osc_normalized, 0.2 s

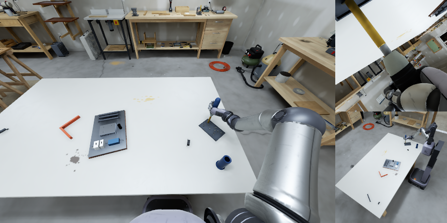R 639 -300 900, 98 -18 -9, 16 97 -18, 0, tips 14 55 98, 17 60 105, 4 32 101, -10 44 101. Base. Head 0 50. Camera 128 -2 1432, 65 0 -76, 0 -100 0

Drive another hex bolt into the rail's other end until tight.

[0.028, 0.059, 0.000, 0.000, -0.011, 0.240, 1.00, 0.000, 0.000, 0.000, 0.000, 0.000, 0.000, 0.000, 0.000, 0.000, 0.000, 0.000, 0.000, 0.000, 0.000, 0.000, 0.000, 0.000]
